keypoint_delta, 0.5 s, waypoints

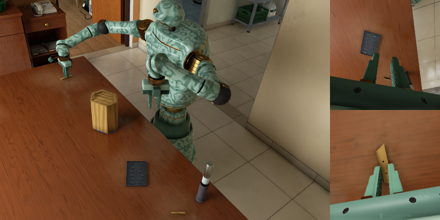R -565 1110 1706, 0 100 0, -65 0 76, 14. L 23 791 1030, 0 100 0, 99 0 13, 24. Base. Camera 1133, 6 62 78, 100 -9 0

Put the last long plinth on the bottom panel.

R502507500506500493494500506 L500500500 B500500500
